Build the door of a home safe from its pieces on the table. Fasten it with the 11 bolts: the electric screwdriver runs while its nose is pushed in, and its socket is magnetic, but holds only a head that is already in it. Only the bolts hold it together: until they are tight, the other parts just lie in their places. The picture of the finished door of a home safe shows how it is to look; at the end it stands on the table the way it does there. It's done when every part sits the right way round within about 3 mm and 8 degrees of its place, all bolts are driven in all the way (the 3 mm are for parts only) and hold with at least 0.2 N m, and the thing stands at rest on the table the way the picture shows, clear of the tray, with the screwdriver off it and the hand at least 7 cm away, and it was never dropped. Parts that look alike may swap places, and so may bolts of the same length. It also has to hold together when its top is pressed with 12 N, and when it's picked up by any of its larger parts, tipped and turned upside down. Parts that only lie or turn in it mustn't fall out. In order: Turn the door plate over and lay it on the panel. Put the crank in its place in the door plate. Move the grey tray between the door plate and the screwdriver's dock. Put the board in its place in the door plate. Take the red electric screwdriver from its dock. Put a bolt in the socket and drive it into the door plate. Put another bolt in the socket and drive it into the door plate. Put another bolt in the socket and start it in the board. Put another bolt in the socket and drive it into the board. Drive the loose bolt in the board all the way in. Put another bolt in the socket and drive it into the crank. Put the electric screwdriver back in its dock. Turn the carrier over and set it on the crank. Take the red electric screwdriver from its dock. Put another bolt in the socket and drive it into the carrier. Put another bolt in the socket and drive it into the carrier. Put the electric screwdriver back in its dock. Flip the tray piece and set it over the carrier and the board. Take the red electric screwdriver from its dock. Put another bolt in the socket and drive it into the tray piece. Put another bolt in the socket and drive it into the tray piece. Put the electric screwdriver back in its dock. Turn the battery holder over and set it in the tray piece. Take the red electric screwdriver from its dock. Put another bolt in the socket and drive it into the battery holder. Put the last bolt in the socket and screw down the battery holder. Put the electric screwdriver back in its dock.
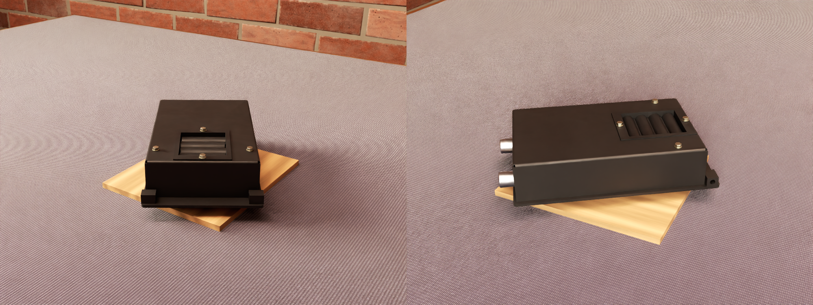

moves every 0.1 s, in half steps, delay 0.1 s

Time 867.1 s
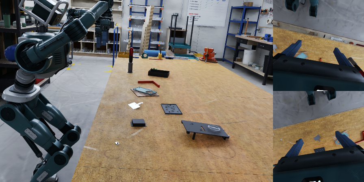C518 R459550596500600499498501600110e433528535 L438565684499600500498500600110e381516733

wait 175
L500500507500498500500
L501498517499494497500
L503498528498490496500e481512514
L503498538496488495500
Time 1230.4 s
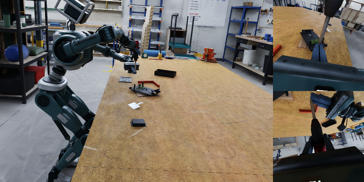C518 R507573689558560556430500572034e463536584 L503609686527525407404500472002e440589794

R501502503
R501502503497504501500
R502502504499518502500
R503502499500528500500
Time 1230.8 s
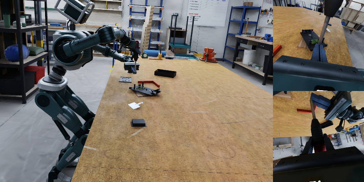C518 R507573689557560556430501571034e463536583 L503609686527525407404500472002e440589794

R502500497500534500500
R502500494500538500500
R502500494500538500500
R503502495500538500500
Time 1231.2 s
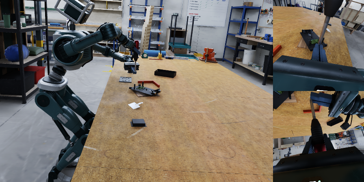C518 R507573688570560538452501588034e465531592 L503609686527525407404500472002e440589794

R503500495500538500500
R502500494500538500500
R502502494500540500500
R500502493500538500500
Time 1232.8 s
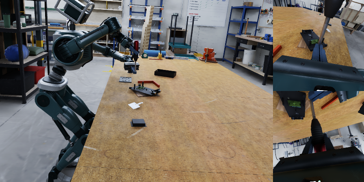C518 R508573685579560485519499598034e466525621 L504609686527525407404500472001e440589794

R500500507497462501500
R499500504499464502500
R499500504500464500500
R498500503500472500500
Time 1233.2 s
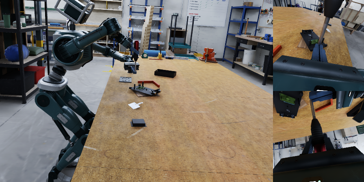C518 R508573686580560507491500600034e467526610 L503609686527524407404500472002e439590794

R499500502500486500500
hold
hold
hold
R500498500
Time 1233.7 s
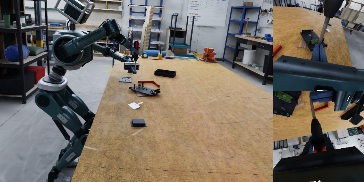C518 R508573687579560515482500598034e466527604 L503609686527525407404500472002e439589794

R500496500
R500494500
R500494500
hold
hold
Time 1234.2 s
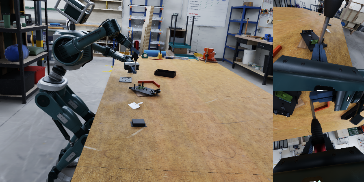C518 R508573687579560515482500598034e466527604 L504608686527524407404500472002e439590794

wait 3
R499500502
R499502502
R500502500
R500502500500500500500
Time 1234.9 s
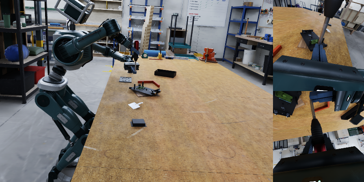C518 R508573687579560515482500598034e467527604 L503609686527524407404500472002e439590794

hold
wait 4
L500498500500500500514
R498500499 L500498500500500500510
hold
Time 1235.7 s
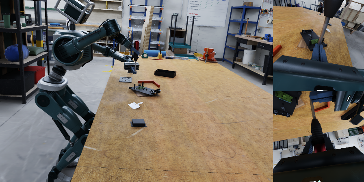C518 R508574687578560514482500598034e467527604 L504609686527525407404500472007e439589794

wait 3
R500496500
hold
hold
R497494501
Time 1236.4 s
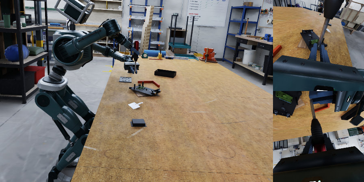C518 R508574687578560514482500598034e467528604 L504608686527525407404500472012e439589794

R498490499 L500500500498500499500
R498482499 L501498503496498499500
R506480492 L497496508492496497500
R521484476 L497492512487492494500
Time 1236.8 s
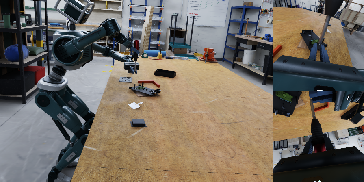C518 R508572687579560515482500598034e466527604 L504608687528523407404500471012e439590794

R536496457e492504458 L496492517483490493500
R549510441 L499492519481490492500
R558518431 L498492518484490492500
R566524422 L498494513487492494500
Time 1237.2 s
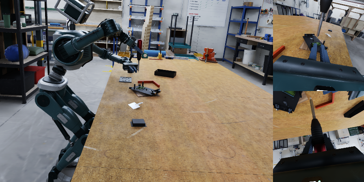C518 R515571678579560515482500598034e465528596 L503607690535511407406501465012e432597795

R569522418 L499496509492496497500
R571524418
R568524423
R562522428
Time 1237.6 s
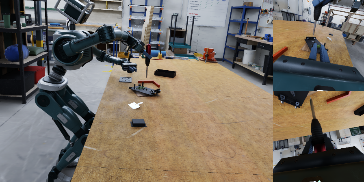C518 R530577661578560515482500598034e462536582 L503606692539504408408501462012e428601795

R550530439
R537544455
R523550472
R507548490
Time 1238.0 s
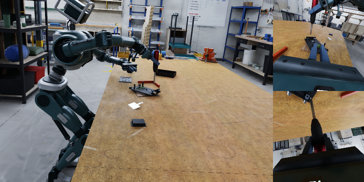C518 R542586647578560515482500598034e461545574 L503606692538504408408501462012e428601795

R500534500e503510502
R499520502
R499508502
hold
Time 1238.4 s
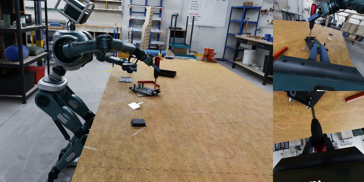C518 R543593646579560514482500598034e461547575 L503606692538504408408501462012e428601795

hold
hold
hold
hold
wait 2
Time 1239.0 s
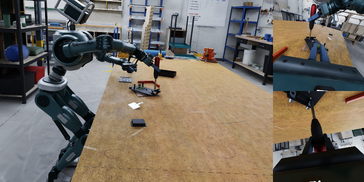C518 R543593647578560515482500598034e461547575 L503606692538504408408501462012e428601795

hold
hold
hold
hold
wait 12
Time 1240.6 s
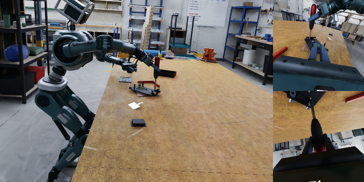C518 R543593647578560515482500598034e461547575 L503606692538504408408501462012e428601795

hold
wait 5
R498502499
R499504497
R501506498
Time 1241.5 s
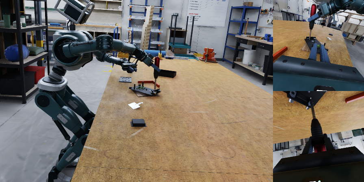C518 R543594646578560514482500598034e461547575 L503606692538504408408501462012e428601795

R500508500
R499508502
R499508502
R499506502
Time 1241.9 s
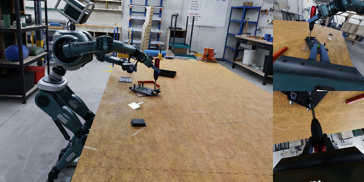C518 R543595646578560514482500598034e462548575 L503606692538504408408501462012e428601795

R500498500
hold
hold
hold
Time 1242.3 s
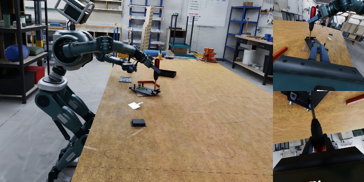C518 R543596647578560514482500598034e462548575 L503606692538504408408501462012e428601795

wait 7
R499500502
R501500503
R501502503
R499502502
R497502501
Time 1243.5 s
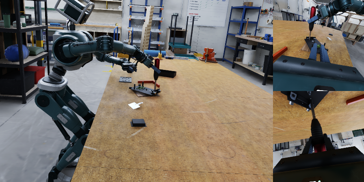C518 R543596647578560514482501598034e462548575 L503606692538504408408501462012e428601795

hold
R498502499
R499502497
R501502498
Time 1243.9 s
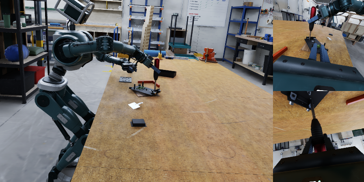C518 R543596647579560514482500598034e462548574 L503606692538504408408501462012e428601795

R503502499
hold
R502500501
hold
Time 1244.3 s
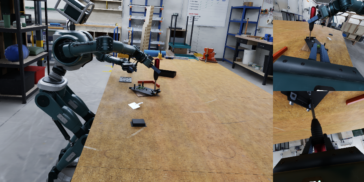C518 R543596646578560515482500598034e462548575 L503606692538504408408501462012e428601795

R501500503
hold
R500500500
hold
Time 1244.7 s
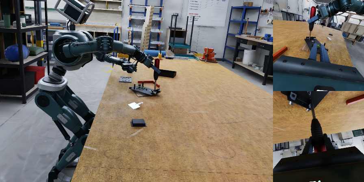C518 R543596647578560514482501598034e462548575 L503606692538504408408501462012e428601795

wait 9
R500504500
R500506500
R498508499
R500510500
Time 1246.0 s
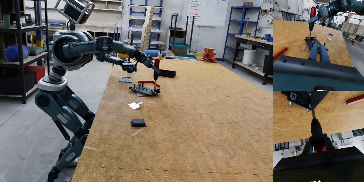C518 R543596647579560514482500598034e462548575 L503606692538504408408501462012e428601795

R500510500
hold
R500510500
R500510500
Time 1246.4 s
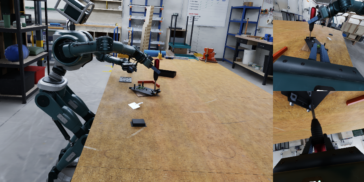C518 R543596646579560514482501598034e462548575 L503606692538504408408501462012e428601795

hold
R500510500
R500512500
hold
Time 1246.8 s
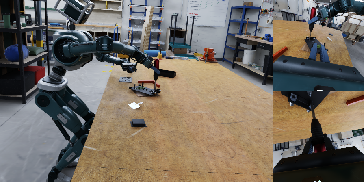C518 R543597646579560514482501598034e462549575 L503606692538504408408501462012e428601795

hold
R500512500
hold
R500512500
